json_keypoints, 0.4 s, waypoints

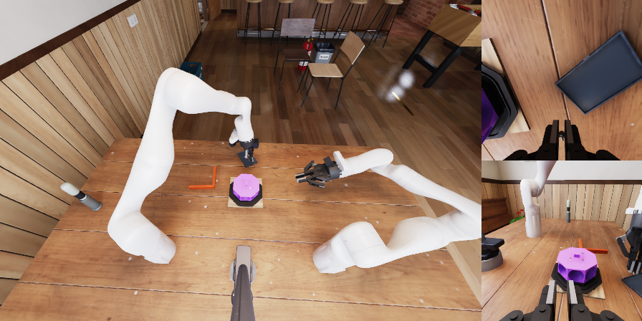R 339 -238 179, -16 95 -25, 99 17 1, 12. L 515 -22 86, -8 -21 -97, 98 -20 -3, 6. Camera -85 4 819, 62 3 -79, 5 -100 0
{"right": {"points": [358.1, -352.0, 209.1, 323.0, -240.3, 178.4, 354.5, -234.9, 178.8]}, "left": {"points": [523.7, 4.0, 203.0, 527.3, -24.1, 85.7, 502.0, -19.0, 86.5]}}

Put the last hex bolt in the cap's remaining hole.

{"right": {"points": [358.3, -351.7, 209.6, 323.0, -240.2, 178.5, 354.6, -234.7, 178.8]}, "left": {"points": [504.0, 29.4, 206.4, 496.9, -19.4, 96.6, 481.1, -7.4, 94.1]}}
